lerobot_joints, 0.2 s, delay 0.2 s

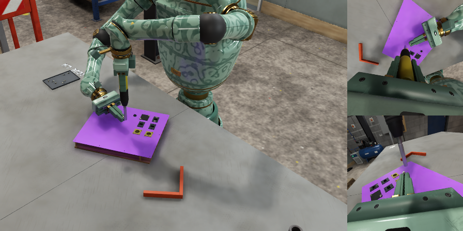R joints 51 24 -67 74 -59 51 -108, 491 43 88, 0 98 -20, 100 0 -1, 2. L joints 120 20 -110 92 138 -93 51, 499 76 259, -1 1 -100, -68 -73 0, 30. Torso joints 301. Base. Camera 1139 922 972, -57 -53 -63, -71 71 4
{"right_j1.pos": 50.8, "right_j2.pos": 24.1, "right_j3.pos": -67.4, "right_j4.pos": 74.0, "right_j5.pos": -59.0, "right_j6.pos": 50.8, "right_j7.pos": -108.2, "right_grip.pos": 1, "left_j1.pos": 120.0, "left_j2.pos": 19.7, "left_j3.pos": -110.3, "left_j4.pos": 91.7, "left_j5.pos": 138.3, "left_j6.pos": -93.4, "left_j7.pos": 51.1, "left_grip.pos": 27, "t1.pos": 301.4, "forward.pos": 0.0, "left.pos": 0.0, "turn_left.pos": 0.0}

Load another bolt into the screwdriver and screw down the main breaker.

{"right_j1.pos": 50.6, "right_j2.pos": 21.8, "right_j3.pos": -67.5, "right_j4.pos": 72.1, "right_j5.pos": -59.2, "right_j6.pos": 50.1, "right_j7.pos": -108.8, "right_grip.pos": 0, "left_j1.pos": 120.1, "left_j2.pos": 19.8, "left_j3.pos": -110.3, "left_j4.pos": 91.7, "left_j5.pos": 138.4, "left_j6.pos": -93.4, "left_j7.pos": 51.1, "left_grip.pos": 18, "t1.pos": 301.5, "forward.pos": 0.0, "left.pos": -0.1, "turn_left.pos": 0.0}
